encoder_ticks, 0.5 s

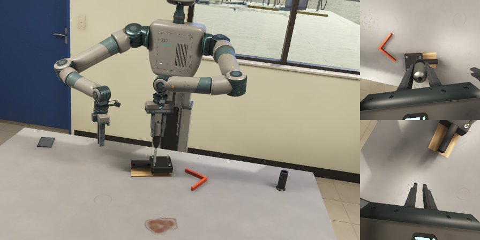R joints 54 48 -72 109 -115 88 -67, 537 -270 147, 0 1 -100, 83 56 0, 19. L joints 80 18 -95 106 78 -85 113, 522 7 233, 0 0 -100, 41 -91 1, 37. Torso joints 853. Camera 2166 275 1020, -92 -9 -39, -14 99 10
2658,2594,1232,3284,736,3049,1290,19,2954,2257,967,3258,2937,1083,3334,37,853

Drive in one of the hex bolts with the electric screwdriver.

2658,2593,1232,3283,736,3048,1289,18,2947,2252,962,3248,2931,1085,3330,10,853
